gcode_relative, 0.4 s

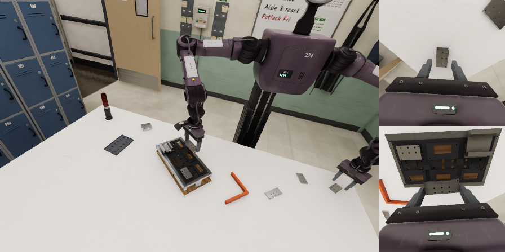R 349 -442 144, -1 2 -100, -76 -65 -1, 86. L 405 344 50, 0 0 -100, -85 -52 0, 50. Base. Camera 993 -454 753, -79 -1 -61, -8 99 9

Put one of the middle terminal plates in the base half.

T1 G91 G1 X-1.0 Y-7.9 Z-25.4 A-1.2 B-0.5 C-2.4 S75.7
T2 G91 G1 X-0.1 Y-0.3 Z0.2
